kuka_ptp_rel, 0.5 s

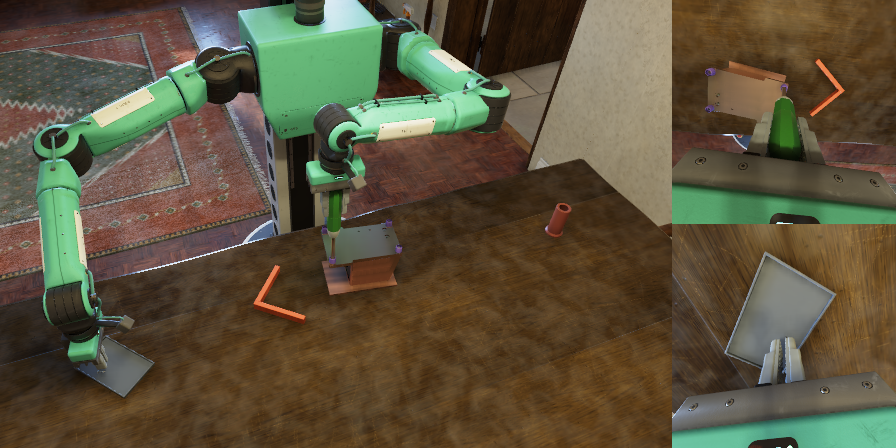R joints 64 73 -77 73 -93 76 100, 551 -657 44, -1 1 -100, 98 -19 -1, 5. L joints 97 3 -81 87 96 -99 -100, 522 -111 299, -1 0 -100, -9 -100 0, 29. Torso joints 598. Camera 1303 -425 1096, -65 27 -71, 36 93 2

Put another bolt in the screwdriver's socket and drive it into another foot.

R: GRIP(7.6)
L: PTP_REL {A1 -0.16, A2 -0.03, A3 -0.11, A4 0.00, A5 -0.15, A6 0.12, A7 -0.01}
L: GRIP(1.1)
